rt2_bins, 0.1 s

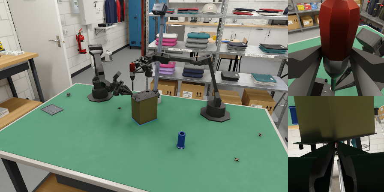R 289 -94 957, -11 95 -30, -99 -10 5, 2. L 279 -82 1103, 82 -48 -31, -50 -86 0, 33. Camera 1341 318 1507, -85 -26 -45, -29 96 0

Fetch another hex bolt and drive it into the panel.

0 128 128 128 128 128 128 255 128 129 127 128 128 128 147
